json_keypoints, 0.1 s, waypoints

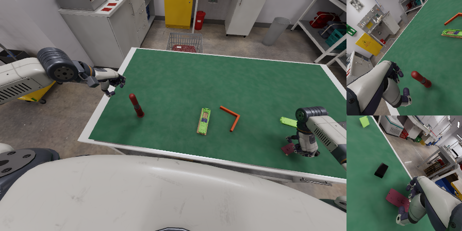R 375 -610 30, 0 0 -100, -86 -51 0, 30, tips 16 16 107, 16 78 107, 6 44 74, -10 40 66, -22 39 59. L 441 319 251, 0 -1 -100, -91 42 0, 20, tips 17 -22 107, 17 -71 108, 6 -43 74, -10 -40 66, -21 -39 60. Base. Head 9 60. Camera 116 10 660, 49 8 -87, 15 -99 0
{"right": {"points": [375.8, -610.1, 150.3, 397.2, -596.9, 30.3, 353.8, -622.6, 30.3], "thumb": [15.7, 15.5, 107.1], "index": [16.0, 78.0, 107.3], "middle": [6.4, 43.9, 73.9], "ring": [-9.8, 40.1, 66.2], "little": [-21.5, 38.8, 59.4]}, "left": {"points": [441.6, 319.6, 370.8, 423.2, 327.2, 250.8, 459.5, 310.6, 250.8], "thumb": [16.8, -22.4, 106.5], "index": [16.7, -71.3, 107.5], "middle": [6.2, -43.3, 74.0], "ring": [-10.2, -40.2, 65.8], "little": [-21.5, -39.1, 59.6]}, "base": [0.0, 0.0, 0.000], "head": [0.151, 1.047]}

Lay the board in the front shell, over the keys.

{"right": {"points": [375.7, -609.2, 132.5, 396.8, -596.2, 12.5, 354.0, -621.6, 12.5], "thumb": [16.4, 15.5, 107.5], "index": [16.0, 78.1, 107.3], "middle": [6.4, 44.0, 73.9], "ring": [-9.9, 40.1, 66.5], "little": [-21.1, 38.9, 59.1]}, "left": {"points": [441.7, 319.6, 371.0, 423.5, 327.2, 251.0, 459.4, 310.6, 251.0], "thumb": [16.1, -22.0, 106.6], "index": [16.5, -71.3, 107.4], "middle": [6.2, -43.3, 74.1], "ring": [-10.2, -40.3, 65.9], "little": [-21.5, -39.4, 59.1]}, "head": [0.148, 1.046]}
